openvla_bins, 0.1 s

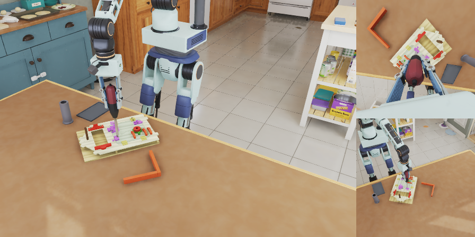R -246 -61 1168, 2 84 54, -99 -5 12, 34. Base. Camera 773, 0 -84 -54

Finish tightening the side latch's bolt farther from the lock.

128 130 129 128 128 128 0 128 128 128
